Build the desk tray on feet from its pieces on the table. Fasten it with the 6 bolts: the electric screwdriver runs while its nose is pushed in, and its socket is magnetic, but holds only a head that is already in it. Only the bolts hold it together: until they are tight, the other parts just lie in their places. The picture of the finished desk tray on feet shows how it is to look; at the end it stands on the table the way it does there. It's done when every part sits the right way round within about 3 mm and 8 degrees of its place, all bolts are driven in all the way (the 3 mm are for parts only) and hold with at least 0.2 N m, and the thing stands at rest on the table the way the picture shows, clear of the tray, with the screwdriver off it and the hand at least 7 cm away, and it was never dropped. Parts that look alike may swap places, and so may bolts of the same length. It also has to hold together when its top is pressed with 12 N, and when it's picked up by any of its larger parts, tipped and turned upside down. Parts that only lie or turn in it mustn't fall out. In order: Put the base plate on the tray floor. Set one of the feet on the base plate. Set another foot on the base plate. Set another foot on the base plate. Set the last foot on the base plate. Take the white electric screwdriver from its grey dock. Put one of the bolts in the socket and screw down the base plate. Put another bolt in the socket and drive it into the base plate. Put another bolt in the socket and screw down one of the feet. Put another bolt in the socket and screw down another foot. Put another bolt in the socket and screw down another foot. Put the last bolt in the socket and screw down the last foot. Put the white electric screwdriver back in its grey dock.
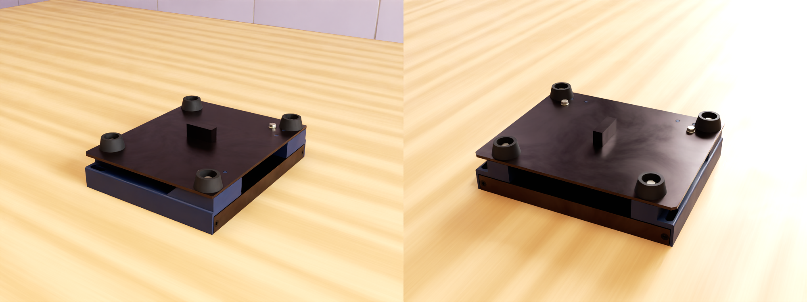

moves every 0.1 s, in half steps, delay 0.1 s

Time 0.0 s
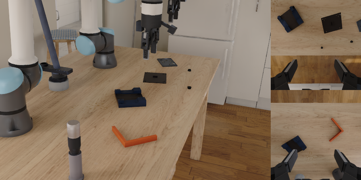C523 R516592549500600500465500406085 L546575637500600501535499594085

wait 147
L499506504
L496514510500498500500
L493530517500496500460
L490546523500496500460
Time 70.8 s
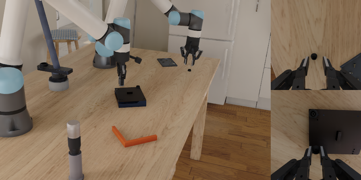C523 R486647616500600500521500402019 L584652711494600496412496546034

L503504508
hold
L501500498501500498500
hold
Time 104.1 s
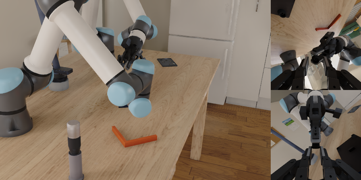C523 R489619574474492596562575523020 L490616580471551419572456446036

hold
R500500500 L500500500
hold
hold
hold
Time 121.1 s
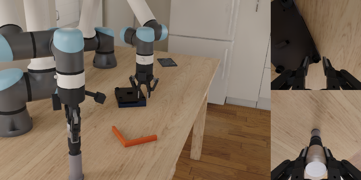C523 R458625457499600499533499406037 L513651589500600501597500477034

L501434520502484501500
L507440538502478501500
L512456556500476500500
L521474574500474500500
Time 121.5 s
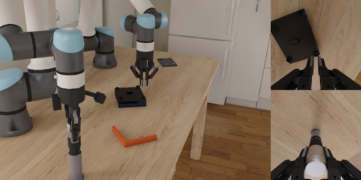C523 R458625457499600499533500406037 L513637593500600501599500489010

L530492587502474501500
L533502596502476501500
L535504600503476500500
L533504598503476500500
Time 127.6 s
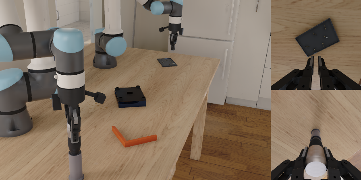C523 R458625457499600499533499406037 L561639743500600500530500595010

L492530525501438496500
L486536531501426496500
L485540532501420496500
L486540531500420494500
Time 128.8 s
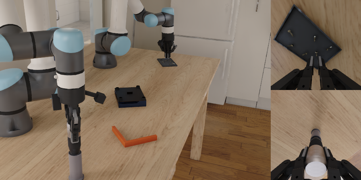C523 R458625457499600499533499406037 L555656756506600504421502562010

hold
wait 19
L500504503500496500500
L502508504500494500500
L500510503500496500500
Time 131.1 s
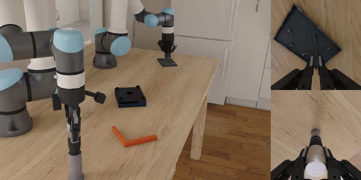C523 R458625457499600499533499406037 L556657757506600504420502561010

L499510502
L500512500
L500512500
L498512499
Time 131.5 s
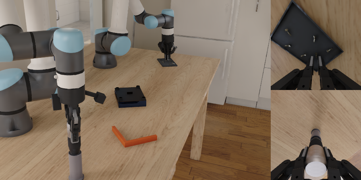C523 R458625457499600499533499406037 L556659757506600504420502560010

L500510500
L500500500
hold
hold
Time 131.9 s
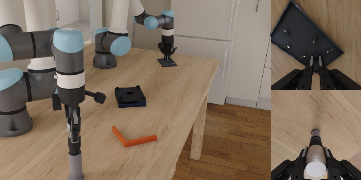C523 R458625457499600499533499406037 L555660757506600504420502560010

hold
hold
hold
L500500500500500500490
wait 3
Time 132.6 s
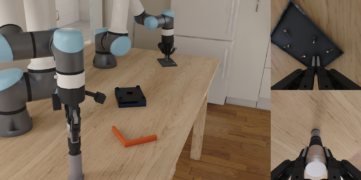C523 R458625457499600499533499406037 L555660757506600504420502560002

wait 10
R500498500
R500490500 L500494500
R500478500 L501488498
R500460500 L499478492497500500500
R500442500 L496472483495502503500
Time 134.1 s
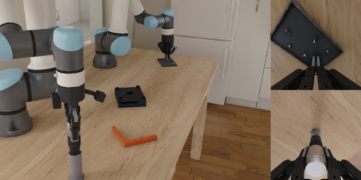C523 R458623457499600499533499406037 L555658757506600504420502560002

R500426497 L492468469490506505500
R498418499 L487468454485510508500
R502420504 L483470440481512510500
R505428512 L481472430477512511500
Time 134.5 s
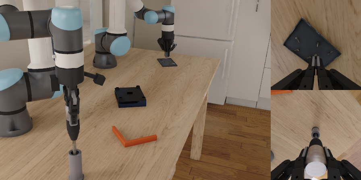C523 R458609457499600499533499406037 L554652750503600497422504563002

R511444530500504500500 L481472428475512513500
R516458551500506500500 L482472426475514513500
R527474572500506500500 L482476426475512513500
R535488584503506500500 L479482426475512513500
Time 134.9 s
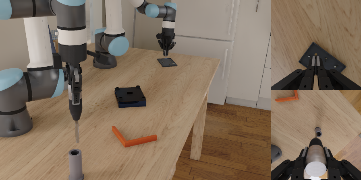C523 R460596464499600498531499405037 L550646735493598481428508569002

R539496590503508500500 L481488425475512513500
R537498591501510498500 L485492423475510513500
R537496594501510498500 L485496423476508516500
R540494594501508498500 L482500423476510516500
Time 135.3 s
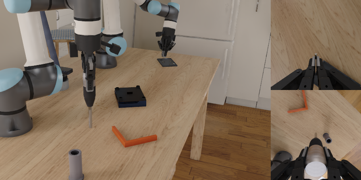C523 R468595483499600499525499403037 L546643718482592466433514573002

R540494594501508498500 L481502422476510516500
R540496594501508498500 L481500422478508516500
R539498595501508498500 L482500420479506518500
R536500593501510498500 L482502423480506520500
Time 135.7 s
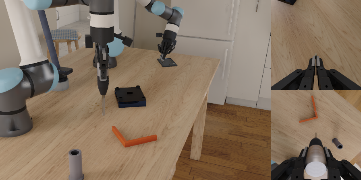C523 R477594504499600498519499402037 L542643701469583454436518575002

R536500593501510498500 L484502425480506520500
R536498595503508500500 L482502420480506520500
R535498594503508500500 L482502420483504520500
R535498594501508498500 L481502422484504521500
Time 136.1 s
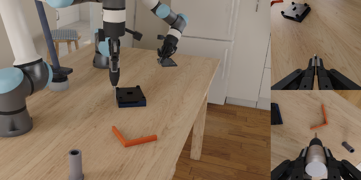C523 R485594525499600498512499401037 L538643684455570445437519576002

R536498593501508498500 L482500423484504521500
R536496593501510498500 L482498426486504522500
R539496592503510500500 L481500428487504524500
R540498591503508500500 L482502426487502524500
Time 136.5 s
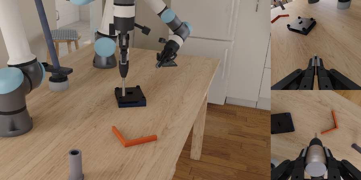C523 R492594545500600498505498400037 L534642667443557441437517576002

R539500592501508498500 L481502425490502523500
R535498594501510498500 L479502426490502523500
R536494595503510497500 L482502426492502525500
R537492594504508498500 L482500426495500524500
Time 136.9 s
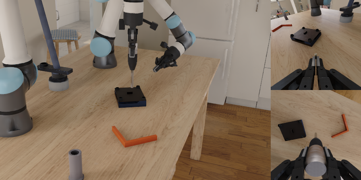C523 R500593566500600498498498400037 L529643651433542439437511577002

R540494594503508500500 L481500430496500523500
R542496595501508498500 L483500435496500520500
R542498595501508498500 L486502446497500519500
R540500597503510500500 L489502458498500514500
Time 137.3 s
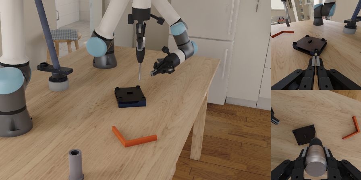C523 R508592587500600499491499400037 L526642636426529439437503577002

R539500595503510500500 L494502476498500509500
R540498594501508498500 L498500490
R539500592501508498500
R536506587500508500500
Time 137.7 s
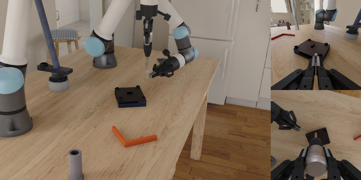C523 R517592608500600499484499401037 L524642630424523439437499578002

R529510570500506500500
R523514552503504500500
R513514530
R507514514501502498500
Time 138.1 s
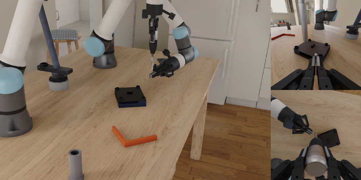C523 R523594624500600499479499402037 L524642630424523439437499578002

hold
hold
hold
hold
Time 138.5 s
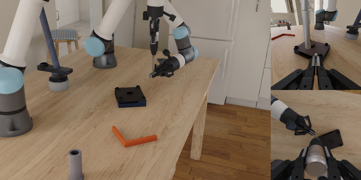C523 R524596625500600500479500402037 L524642630424523439437499577002

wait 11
R499500502
R493506505
R486512509
R484514512
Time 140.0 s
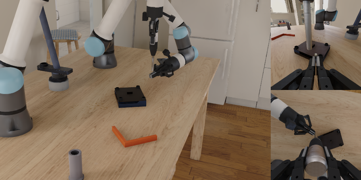C523 R523598626500600500479500402037 L524642630424523439437499578002

R487514512
R492512506
R499508502
hold
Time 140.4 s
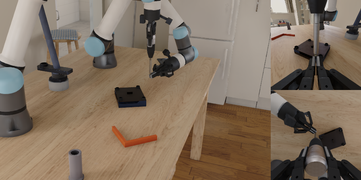C523 R521601628500600500479500402037 L524642630424523439437499578002

R500500500
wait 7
R498500499
R498502499
hold
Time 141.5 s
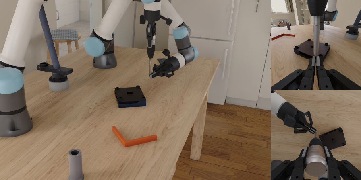C523 R521601628500600500479500402037 L524642630424523439437499578002

R500502500
hold
R500500500
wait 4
L500498500
hold
hold
hold
R500500500500516500500
R500500500500552500500
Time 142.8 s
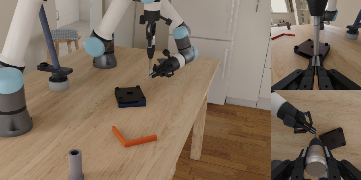C523 R520601628500600500479500402037 L524642630425523439437499578002

R502500501500578500500
R502502501500586500500
R499502502500566500500
hold
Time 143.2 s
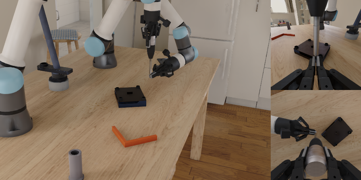C523 R521602628501600500434501425037 L524642630424523439437499578002

R500502500499502502500
R500502500499492502500
R500500500499492502500
hold
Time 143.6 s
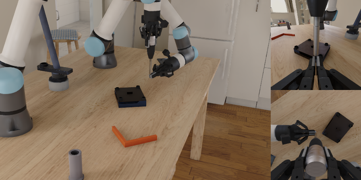C523 R521602628501600500426500433037 L524643630425523439437499577002

hold
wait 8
R498498499
R498496499
hold
